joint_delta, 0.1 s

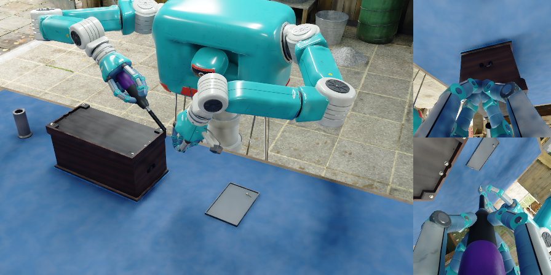R joints 81 60 -56 113 105 -49 -7, 457 -48 282, 16 78 -61, 17 59 79, 22, tips 0 -18 122, 18 0 122, 0 18 122, -18 0 122. L joints 79 47 -57 92 -74 78 85, 481 83 183, -10 -48 -87, 88 36 -30, 0, tips 0 7 124, 6 0 124, 0 -7 124, -3 0 125. Torso joints 364. Base. Camera 1286 546 837, -75 -36 -56, -43 90 0

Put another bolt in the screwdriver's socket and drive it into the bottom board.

R500500500500501500500485t499524485i469496478m496467476r534497475 L504495501488511494554499t500483489i476500483m500523484r525500483 B500500500
